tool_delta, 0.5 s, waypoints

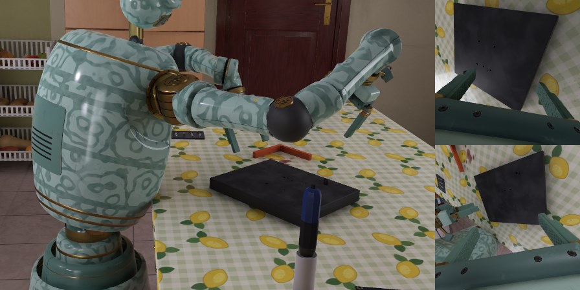R 291 366 1388, -35 87 36, 61 50 -62, 108. L 109 501 1573, 35 86 -36, -61 50 62, 110. Base. Camera 617, 1 31 95, 100 -4 0

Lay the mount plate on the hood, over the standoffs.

R500500500 B487479487
